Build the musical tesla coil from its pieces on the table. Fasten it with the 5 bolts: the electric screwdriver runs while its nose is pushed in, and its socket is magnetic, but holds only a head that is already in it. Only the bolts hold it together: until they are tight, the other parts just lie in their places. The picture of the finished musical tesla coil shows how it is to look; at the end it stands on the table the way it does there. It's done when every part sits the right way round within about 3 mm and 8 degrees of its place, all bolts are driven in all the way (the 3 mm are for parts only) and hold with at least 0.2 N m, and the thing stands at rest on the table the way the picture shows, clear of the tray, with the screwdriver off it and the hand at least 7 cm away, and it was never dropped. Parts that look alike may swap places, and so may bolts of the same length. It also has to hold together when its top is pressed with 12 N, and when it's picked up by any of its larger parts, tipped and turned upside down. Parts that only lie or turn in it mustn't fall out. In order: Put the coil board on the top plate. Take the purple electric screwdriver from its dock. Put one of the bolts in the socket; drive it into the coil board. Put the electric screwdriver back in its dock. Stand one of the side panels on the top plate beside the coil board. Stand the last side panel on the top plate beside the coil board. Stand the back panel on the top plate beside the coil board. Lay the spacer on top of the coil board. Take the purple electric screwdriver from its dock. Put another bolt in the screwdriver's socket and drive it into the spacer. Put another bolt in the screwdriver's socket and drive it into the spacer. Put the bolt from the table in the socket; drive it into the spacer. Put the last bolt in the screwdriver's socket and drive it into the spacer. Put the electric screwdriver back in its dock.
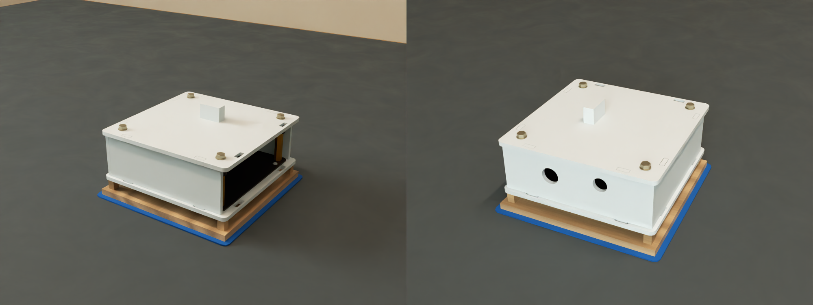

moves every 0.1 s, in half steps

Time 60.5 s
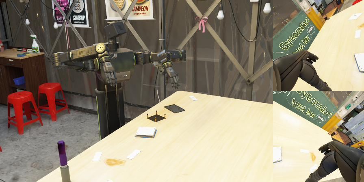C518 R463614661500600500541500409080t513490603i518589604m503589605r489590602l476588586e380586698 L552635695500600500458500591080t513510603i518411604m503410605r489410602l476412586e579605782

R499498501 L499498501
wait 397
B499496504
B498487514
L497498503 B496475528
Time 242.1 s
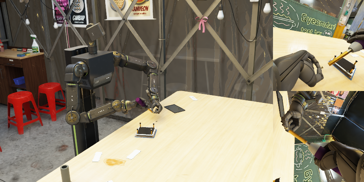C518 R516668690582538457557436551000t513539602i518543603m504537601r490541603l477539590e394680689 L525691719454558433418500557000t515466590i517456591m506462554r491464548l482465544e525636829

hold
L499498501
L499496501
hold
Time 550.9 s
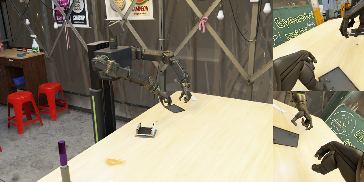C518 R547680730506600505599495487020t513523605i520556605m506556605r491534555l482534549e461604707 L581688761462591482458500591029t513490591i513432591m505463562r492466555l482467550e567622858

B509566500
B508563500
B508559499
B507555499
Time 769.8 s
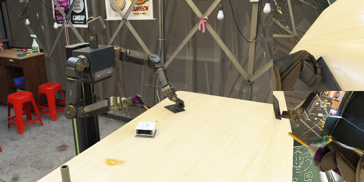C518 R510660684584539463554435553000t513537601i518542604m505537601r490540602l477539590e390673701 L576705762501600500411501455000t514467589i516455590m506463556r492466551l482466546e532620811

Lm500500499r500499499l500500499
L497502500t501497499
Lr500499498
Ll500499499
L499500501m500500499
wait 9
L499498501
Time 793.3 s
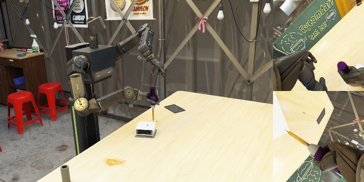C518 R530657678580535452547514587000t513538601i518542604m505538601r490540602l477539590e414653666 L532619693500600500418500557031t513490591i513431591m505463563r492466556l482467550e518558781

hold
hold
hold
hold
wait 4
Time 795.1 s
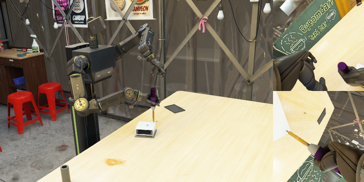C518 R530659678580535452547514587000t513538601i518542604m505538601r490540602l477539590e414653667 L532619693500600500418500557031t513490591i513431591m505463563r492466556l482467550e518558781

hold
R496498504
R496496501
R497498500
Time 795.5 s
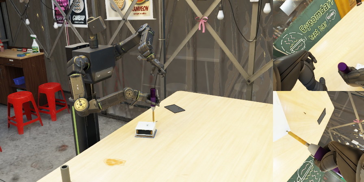C518 R530659678580535452547514587000t513538601i518542604m505538601r490540602l477539590e414653667 L532619693500600500418500557031t513490591i513431591m505463563r492466556l482467550e518558781

R500498500
R501498501
R501496504
R500496506
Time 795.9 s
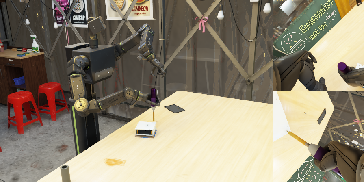C518 R530659678580535452547514587000t513538601i518542604m505538601r490540602l477539590e414653667 L532619693500600500418500557031t513490591i513431591m505463563r492466556l482467550e518558781

R497498506
R496498504
R496498501
R497498500
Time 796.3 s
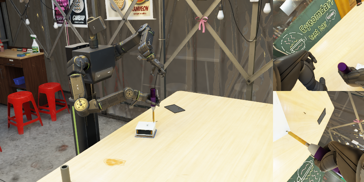C518 R530659678580535452547514587000t513538601i518542604m505538601r490540602l477539590e414653667 L532619693500600500418500557031t513490591i513431591m505463563r492466556l482467550e518558781

R500498500
hold
R501498504
R500498506
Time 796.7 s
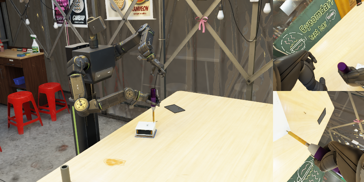C518 R531659678580536452547514587000t513538601i518542604m505538601r490540602l477539590e414653667 L532619693500600500418500557031t513490591i513431591m505463563r492466556l482467550e518558781

R498498504
R497500503
hold
hold
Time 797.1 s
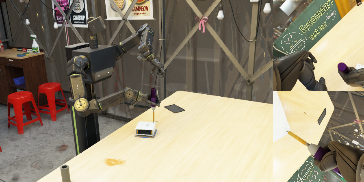C518 R530660678580535452547514587000t513538601i518542604m505538601r490540602l477539590e414653667 L532619693500600500418500557031t513490591i513431591m505463563r492466556l482467550e518558781

R499500501
R499502501
hold
R497502503
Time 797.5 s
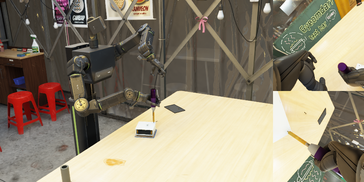C518 R530660678580535452547514587000t513538601i518542604m505538601r490540602l477539590e414654667 L532619693500600500418500557031t513490591i513431591m505463563r492466556l482467550e518558781

R497502503
hold
R497502503
R498502504
R498504504e503496497
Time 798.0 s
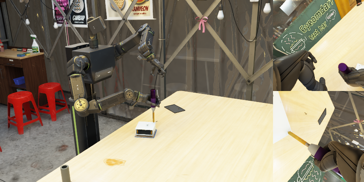C518 R530661678580535452547514587000t513538601i518542604m505538601r490540602l477539590e414654667 L532619693500600500418500557031t513490591i513431591m505463563r492466556l482467550e518558781

hold
R499498501
hold
hold
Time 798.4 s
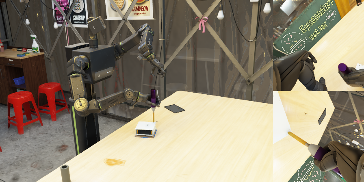C518 R530661678580536452547514587000t513538601i518542604m505538601r490540602l477539590e414653667 L532619693500600500418500557031t513490591i513431591m505463563r492466556l482467550e518558781

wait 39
Rl500498499
hold
hold
L497500500
L494506497
L488516490
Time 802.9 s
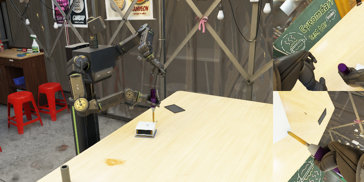C518 R530661678580536452547514587000t513538601i518542604m505538601r490540602l478538590e414653667 L532620692500600500418500557031t513490591i513431591m505463563r492466556l482467550e518558781

L481528482
R499498501 L474540472
Rl499499500 L469548466e499536455
L467552465
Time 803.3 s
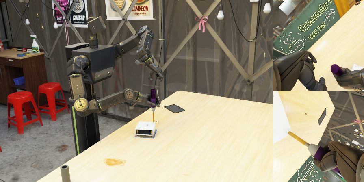C518 R530661678580536452547514587000t513538601i518542604m505538601r490540602l478538590e414653667 L528625688500600500418500557031t513490591i513431591m505463563r492466556l482467550e517561776

L467554468
L471554472500498500500
L479548481
L486544488
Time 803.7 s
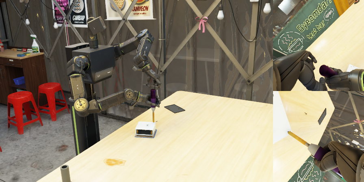C518 R530661678580536452547514587000t513538601i518542604m505538601r490540602l477538590e414653667 L524634683500600500417500556031t513490591i513431591m505463563r492466556l482467550e517566769

L492538497
L496532501
L498522504
L500514503
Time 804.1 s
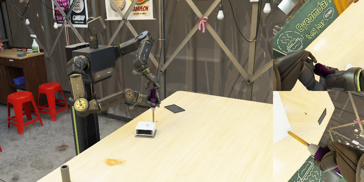C518 R530661678580536452547514587000t513538601i518542604m505538601r490540602l477538590e414653667 L523639683500600500417500556031t513490591i513431591m505463563r492466556l482467550e517569767

L500508503
hold
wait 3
Rl499499500
Lt500497499i500504500
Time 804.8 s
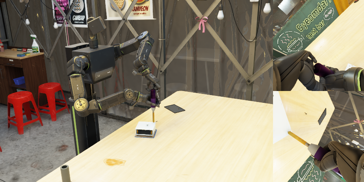C518 R530661678580535452547514587000t513538601i518542604m505538601r490540602l477539590e414653667 L523640682500600500417500556030t513490591i513431591m505464561r492466556l482467550e517570767

Lt500496499i500505500
hold
Lt501495500i501505500
Li501505500
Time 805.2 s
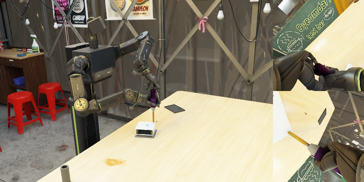C518 R530661678580535452547514587000t513538601i518542604m505538601r490540602l477539591e414653667 L523640682500600500417500556022t513485590i514437591m505464561r492466556l482467550e517570767

Li501505500
Li500505500
Lt500499500i500505500
Lt500498500i500499500
Lt501496500i500499500
Lt500493498i501508497m500500501r500500499
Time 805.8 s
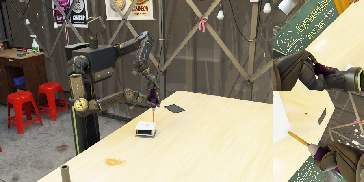C518 R530661678580535452547514587000t513538601i518542604m505538601r490540602l477539591e414653667 L523640682500600500417501556018t514483591i514441592m505464561r492466556l482467550e517570767

Lt501484494i503518492m500500498r500500497l501499498
Lt502477490i505524486
Lt503476489m500500497
Lt503475489i505523486r500500498l500500498
Lm500500497r500500498
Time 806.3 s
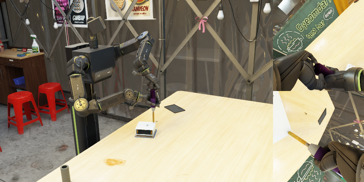C518 R530661678580535452547514587000t513538601i518542604m505538601r490540602l477539591e414653667 L523640682500600500417500556016t514481591i514442591m505463558r492466552l482467547e517570767

R500498503 Li505524486r500500498l500500498
Lm500500497r500500498l500500498
Lr500500498
Lm500500498r500500498l500499498
Lm500499498r500500498
Lr500499498
R500500503 L498506504l500499499
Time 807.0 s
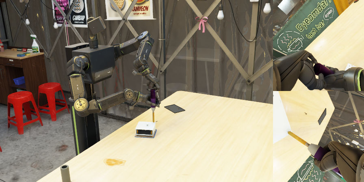C518 R530661678580535452546514587000t513538601i518542604m505538601r490540602l477539591e414653667 L523640683500600500417500556016t514481591i514442592m505463553r492465548l482466544e517570767

R500502503 L498508504
R500506503 L498510504r499499499e508516500
R500506503 L498510504
Le513526502
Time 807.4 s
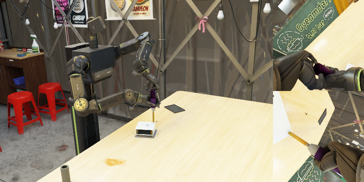C518 R530662678580535452547514587000t513538601i518542604m505538601r490540602l477539591e414654667 L523640683500600500417500556016t514481591i514442592m505462553r491464547l482465543e518571767

R499504501 L497508503
L499508501
R500502500
R500502500
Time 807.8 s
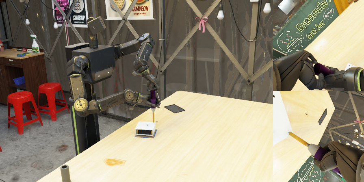C518 R530662678580535452547514587000t513538601i518542604m505538601r490540602l477539591e414654667 L523641683500600500417500556016t514481591i514442592m505462553r491464547l482465543e519573767

R499504501 L499508501
hold
R500504500
Rl500498499
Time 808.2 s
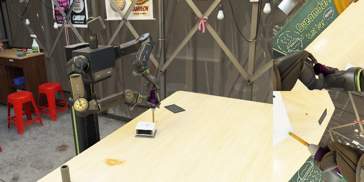C518 R530662678580536452547514587000t513538601i518542604m505538601r490540602l477539591e414654667 L523641683500600500417501556016t514481591i514442592m505462553r491464547l482465543e519573767

R500504500 L500508503
R500506500
L498510504
R500506500
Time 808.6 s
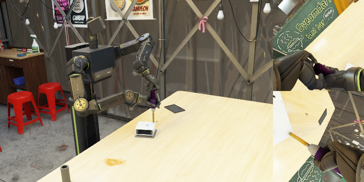C518 R530662678580536452547514587000t513538601i518542604m505538601r490540602l477538590e414654667 L523641683500600500417501556016t514481591i514442592m505462553r491464547l482465543e519573767

R500506500
hold
hold
hold
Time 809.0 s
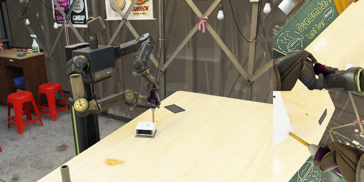C518 R530663678580536452547514587000t513538601i518542604m505538601r490540602l477538590e414654667 L523641683500600500417501556016t514481591i514442592m505462553r491464547l482465543e519574767

Ri497477486
hold
hold
Ri497478487
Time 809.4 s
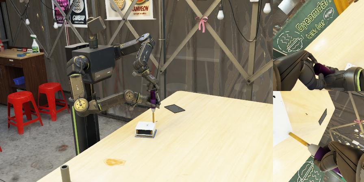C518 R530663678580536452547514587000t513538601i518542604m505538601r490540602l477538590e414654667 L523641683500600500417501556016t514481591i514442592m505462553r491464547l482465543e519574767

hold
hold
hold
hold
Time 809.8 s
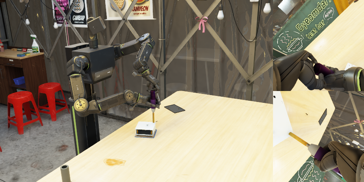C518 R530663678580536452547514587000t513538601i518542604m505538601r490540602l477538590e414654667 L523642683500600500417501556016t514481591i514442592m505462553r491464547l482465543e519574767

L499506501
hold
hold
hold
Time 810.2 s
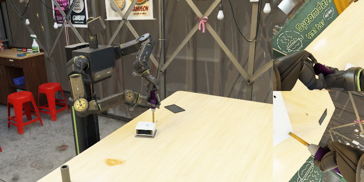C518 R530663678580536452547514587000t513538601i518542604m505538601r490540602l477538590e414654667 L523642683500600500417500556016t514481591i514442592m505462553r491464547l482465543e519574767

hold
hold
hold
hold
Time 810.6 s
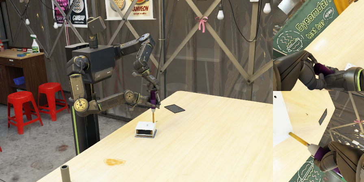C518 R530663678580535452547514587000t513537601i518542604m505538601r490540602l477538590e414654667 L523642683500600500417500556016t516481591i514442592m505462553r491464547l482465543e519574767

Lt502476488
hold
Ri497478486
R499502501 L500506503
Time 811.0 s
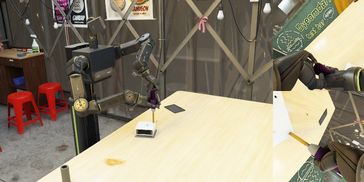C518 R530663678580536452546514587000t513537601i518542604m505538601r490540602l478538590e414654667 L523642683500600500417500556016t515481591i514442592m505462553r491464547l482465543e519574767

R499504501l499499500 L500508503
Ri497478487
hold
hold
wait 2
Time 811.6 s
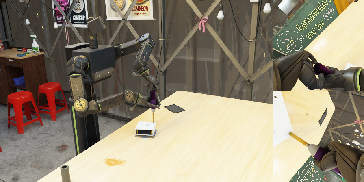C518 R530663678580536452547514587000t513537601i518542604m505538601r490540602l477539590e414654667 L523642683500600500417500556016t515481591i514442592m505462553r491464547l482465543e519574767

hold
hold
hold
hold
Lt501476488
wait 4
R500502500 L499506501
R500500500
R499498501 L499504501
R499496501 L499502501
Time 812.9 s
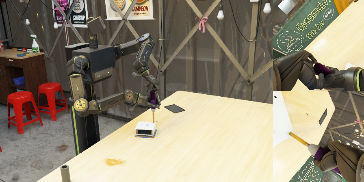C518 R530663678580536452547514587000t513537601i518542604m505538601r490540602l477539590e414654667 L523642683500600500417500556016t514481591i514442592m505462553r491464547l482465543e519574767

R500494503 L500502503
R499492501i497477486 L500500503
L500500503t501478489i505523487
L500500503t500489496i502512495
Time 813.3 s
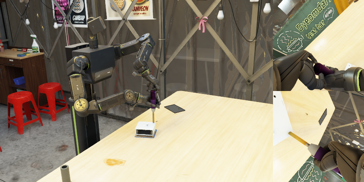C518 R530663678580536452547514587000t513538601i518542604m505538601r490540602l477539590e414654667 L523641683500600500417500556016t514481591i514442592m505462553r491464547l482465543e519574767

L498500504t500501500i500501500
Li500499500
R496498501503500500500 Lt500502500i500498500
R493498496507500496500 L498500504t500503500i500498500
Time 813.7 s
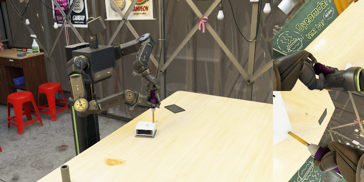C518 R530662678580536451547514587000t513538601i518542604m505538601r490540602l477539590e414654667 L523641683500600500417500556018t515482591i514440592m505462553r491464547l482465543e519573767

R486500488514500492500 L500496503t499505500i499496500
R482502481520500487500 L500488503t497509500i498490499m500501504r500500503l501502502
R480502475527500483500 L499480501t497507500i499492499m500500505r500501503l500501502
R478504471530500480500 L501472504t499504500m500500505r500500504l500502505
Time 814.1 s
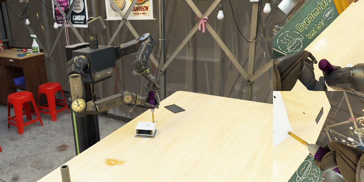C518 R528662675582535455547503588000t513537601i518542604m505538601r490540602l477539590e409654666 L523640683500600500417500556030t512490591i513432591m505463556r491465549l482466544e519573768

R478506468533500477500 L505466511i500499500m500500505r500500503l500501504
R480506472533498477500e474430440 L512466519m500501504r500500503l500500502
R484508474532500478500t503525486 L516468529l501500501
R480510467530504483500l500498499 L521474538m500500502r500500502l501500501
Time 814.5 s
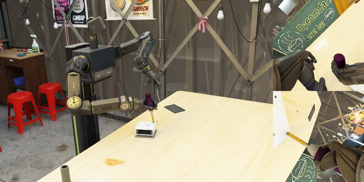C518 R526663672587531462544482588000t513537601i518541604m505537601r490540602l477539590e405646659 L525635685500600500417500556031t512491591i513431591m505464561r491465553l482467548e520570771

R479508465526506487500i497479487 L529478552l501501502
R480496475520502489500 L535482558
R486480491i497478486 L533486556r500501501l500500501
R492468497 L528490548
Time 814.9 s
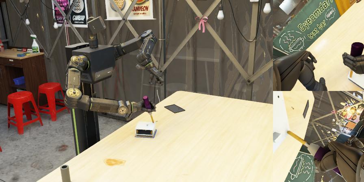C518 R523663667588530464545469584000t513537601i518541604m505537601r490540602l478538590e405631650 L530632692500600500417500556031t513491591i513431591m505463562r491465554l482468550e523569779

R496464501 L521494538
R497470500 L515496527r500500501
R500480503 Lr500500501
R500488503
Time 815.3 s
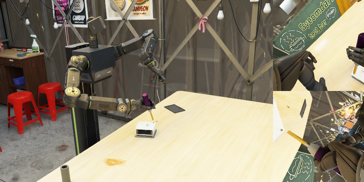C518 R523659667589529465544468584000t513537601i518541604m505537601r490540602l478538590e404630649 L533632697500600500417500556031t513491591i513431591m505463562r491466555l482467550e525568784

hold
Rl499499500 L498498504
hold
hold
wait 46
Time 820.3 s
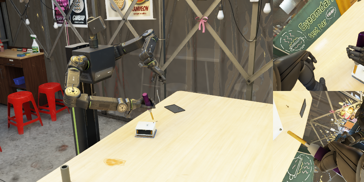C518 R523658667589529465544468584000t513537601i518541604m505537601r490540602l477538590e404630649 L533632697500600500417500556031t513491591i513431591m505463562r491466556l482467550e525568784

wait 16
Rt504525486
hold
hold
hold
hold
L498502504t500497499i500504500
L498514507500498500500t501491499i501509500e499502496
L495532513500494500500t502488500i502512501
L498560521500490500500t502489500i502511500
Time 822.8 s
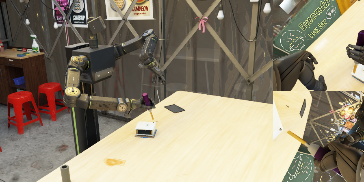C518 R523658667589529465544468584000t513537601i518541604m505537601r490540602l477538590e404630649 L533634698500600500417500555020t513484590i514439592m505463562r491466556l482467550e525569784

L498586530500486500500i500505500
L497606535500482500500t500501500i500501499e515546489
L496618537499480499500t500499499i501507497m500500498r500500498l500500499
L490622539500478500500t500489495i503517492m500500497l500500498
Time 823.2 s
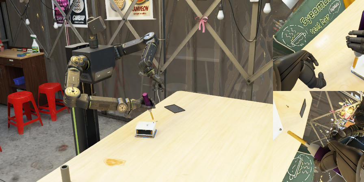C518 R523658667589529465544468584000t513537601i518541604m505537601r490540602l477538590e404630649 L533649702500600500412500548012t514479591i515445591m505463562r491466555l482467550e527575783

L486624538500478500500t502479490i505522487r500500497l501500498e512566478
L486624538500480500500t500504501i499495503m500500499r501500500l501500500
L487626536499480499500t500507503m500500502r500500502l500500502e505574476
Re504500499 L490626536499480499500r500500502l500500502
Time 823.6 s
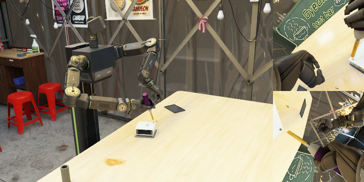C518 R523658667589529465544468584000t513537601i518541604m505537601r490540602l477538590e404629649 L531669708500600500407500538004t515474589i515451590m505463560r492466554l483467549e529586779

L492624535500478500500t500502502
L493618534500480500500m500500501
L492608532500482500500m500500501
L493584528499486499500e495562489
